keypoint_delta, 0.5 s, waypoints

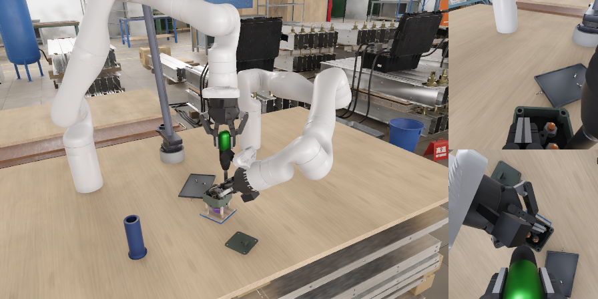R -12 366 835, -1 100 0, -100 0 8, 32. L -38 510 804, -71 54 44, 53 1 85, 0. Camera 605, -1 43 90, 100 3 0

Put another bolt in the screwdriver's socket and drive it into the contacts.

R499504498469500504533500499 L502503504504503504498503492
